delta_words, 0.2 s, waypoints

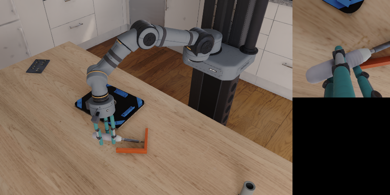R -172 854 746, 6 98 -20, 83 6 56, 45. Base. Camera 1651, 0 64 77, 100 0 0

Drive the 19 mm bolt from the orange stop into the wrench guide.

R right 2 up 3 near 3 ccw 2 close 14
